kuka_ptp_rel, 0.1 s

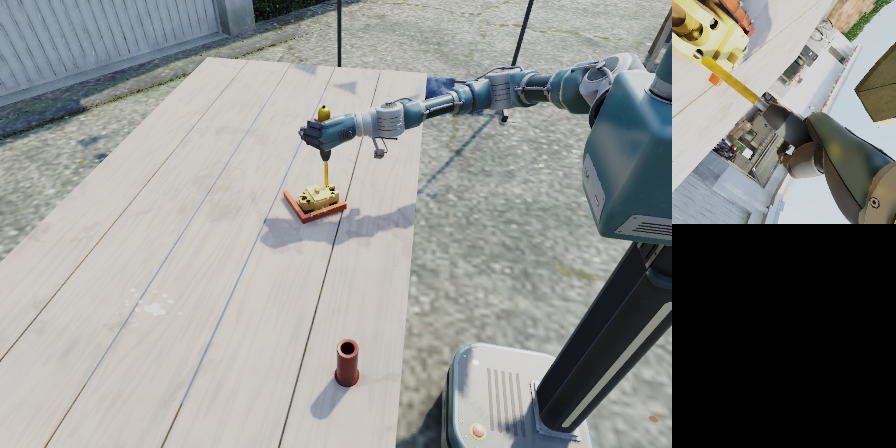R joints 42 56 -55 96 -13 -16 -13, 702 -256 953, 94 -35 -7, 34 93 -12, 0, tips 11 46 121, 17 52 124, 6 39 72, -10 40 71, -23 38 68. Torso joints 670. Base. Camera 422 677 1538, 15 -71 -69, -98 -20 -1

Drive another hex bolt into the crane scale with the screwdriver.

PTP_REL {A1 -0.22, A2 -0.07, A3 0.17, A4 -0.04, A5 -0.19, A6 0.05, A7 0.05}
GRIP(0.3)
